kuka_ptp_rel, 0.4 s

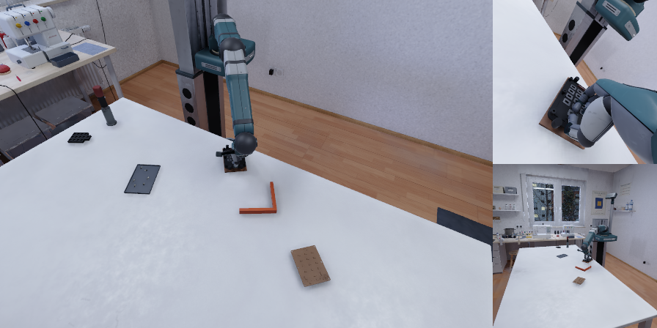R joints 50 79 45 93 -171, 387 -425 13, -8 -5 -100, -54 84 0, 1, tips 17 34 106, 18 57 108, 7 43 68. Torso joints 641. Base. Camera 799 -1069 780, -34 61 -71, 86 50 2

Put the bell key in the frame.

GRIP(6.6)
SET_thumb({thumb_x -0.7, thumb_y -4.5, thumb_z 0.8})
SET_index({index_x -0.9, index_y 5.5, index_z -0.1})
